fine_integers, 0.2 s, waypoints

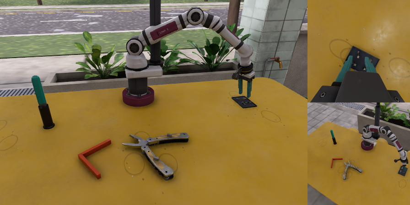R 119 546 44, -11 25 -96, 91 41 0, 38. Camera 1041 -95 548, -87 15 -48, 17 99 0
11939,54631,4431,-15790,-24306,-2198,3781

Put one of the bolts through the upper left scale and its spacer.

11749,54629,4095,-15893,-24263,-2155,1681
